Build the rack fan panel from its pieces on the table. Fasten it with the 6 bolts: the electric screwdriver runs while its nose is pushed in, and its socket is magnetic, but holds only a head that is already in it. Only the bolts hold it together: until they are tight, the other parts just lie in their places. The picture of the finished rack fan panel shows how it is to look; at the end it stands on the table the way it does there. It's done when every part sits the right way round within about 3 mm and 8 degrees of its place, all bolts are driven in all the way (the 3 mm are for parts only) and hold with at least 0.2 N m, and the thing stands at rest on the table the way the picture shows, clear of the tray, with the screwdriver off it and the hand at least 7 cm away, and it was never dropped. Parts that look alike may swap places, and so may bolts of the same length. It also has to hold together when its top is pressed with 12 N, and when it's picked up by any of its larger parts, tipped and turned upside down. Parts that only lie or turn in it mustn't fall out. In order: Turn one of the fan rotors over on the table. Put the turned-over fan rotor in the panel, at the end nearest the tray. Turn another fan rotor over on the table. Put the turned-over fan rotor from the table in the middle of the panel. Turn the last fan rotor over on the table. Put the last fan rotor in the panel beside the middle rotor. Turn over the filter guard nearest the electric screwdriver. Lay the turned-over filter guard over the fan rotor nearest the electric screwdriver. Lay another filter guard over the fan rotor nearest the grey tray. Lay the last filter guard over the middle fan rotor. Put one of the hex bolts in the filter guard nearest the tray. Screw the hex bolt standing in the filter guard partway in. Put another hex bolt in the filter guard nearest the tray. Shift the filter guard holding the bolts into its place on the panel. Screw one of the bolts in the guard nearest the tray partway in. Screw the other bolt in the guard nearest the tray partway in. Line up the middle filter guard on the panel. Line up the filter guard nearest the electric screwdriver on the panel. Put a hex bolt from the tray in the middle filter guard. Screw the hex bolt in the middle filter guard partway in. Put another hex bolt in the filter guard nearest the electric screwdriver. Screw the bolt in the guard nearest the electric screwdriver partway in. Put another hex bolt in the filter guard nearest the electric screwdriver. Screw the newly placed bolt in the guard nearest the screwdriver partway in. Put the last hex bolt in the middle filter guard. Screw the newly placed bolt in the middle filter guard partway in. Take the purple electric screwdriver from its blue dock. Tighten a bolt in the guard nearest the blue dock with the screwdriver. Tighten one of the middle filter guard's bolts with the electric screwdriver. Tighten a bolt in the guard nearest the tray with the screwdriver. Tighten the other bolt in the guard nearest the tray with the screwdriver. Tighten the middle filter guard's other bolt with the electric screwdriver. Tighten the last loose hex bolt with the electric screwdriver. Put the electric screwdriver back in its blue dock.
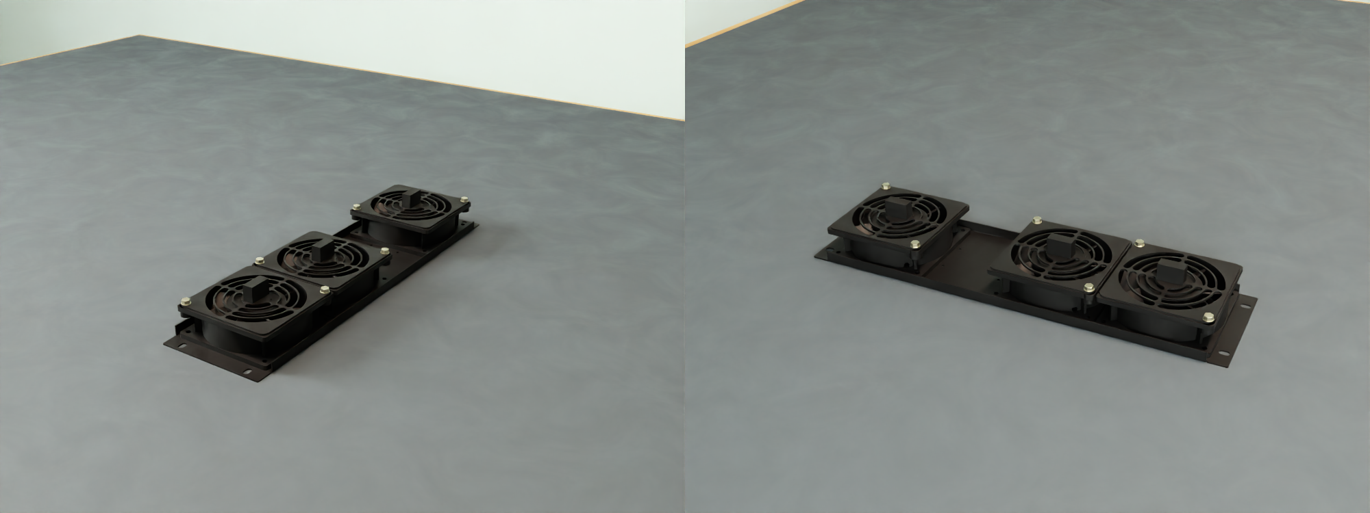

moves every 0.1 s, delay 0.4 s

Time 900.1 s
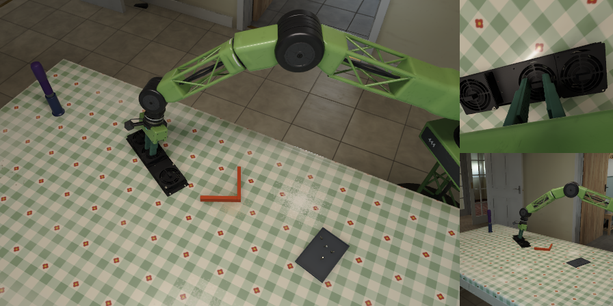C551 R430767464478596484444500583024e546653467

R500495500
R500486500
R503478497500499500500
R507476493500499500508
R510481490500499500500
R511487490500498499500
R508494493
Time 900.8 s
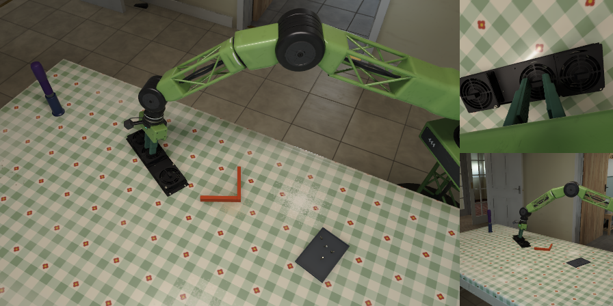C551 R430764464478596484444500583024e547652467

hold
hold
hold
hold
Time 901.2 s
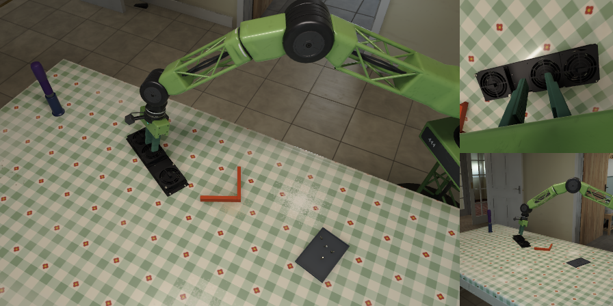C551 R434756460478596484442500581032e550644465

hold
B505495496
B515486490
B525477483
R500502501500500500500 B528475482
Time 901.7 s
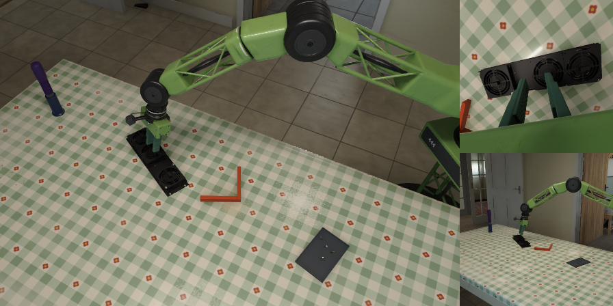C551 R435755459479596484441501581032e551643464

B522482486
B510492494
hold
hold
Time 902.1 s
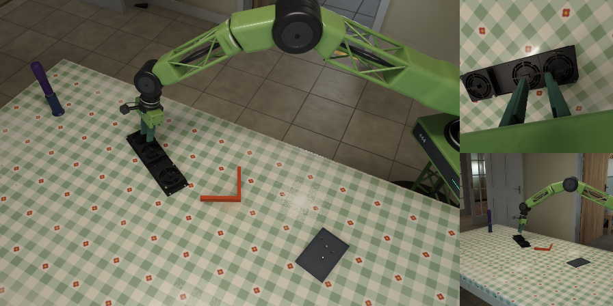C551 R426756474478596485444501583032e544643473

hold
hold
hold
hold
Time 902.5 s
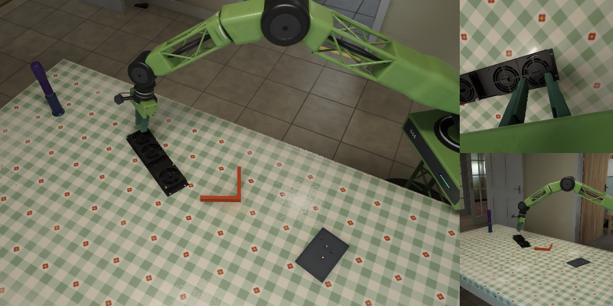C551 R422755481478596485446501584032e538643481

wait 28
R499504499
R497510498
R496516497
R496517498
R497516499
